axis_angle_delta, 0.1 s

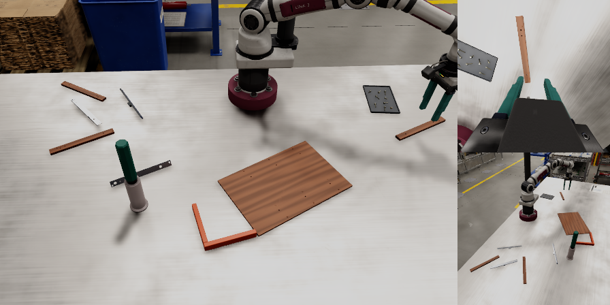R 240 493 872, 0 -2 -100, 96 26 -1, 44. Camera 1082 -115 1591, -70 2 -72, 3 100 0

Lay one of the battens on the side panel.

position: -3.2 2.0 -2.8; rotation: 0.08 0.02 1.00 7.4
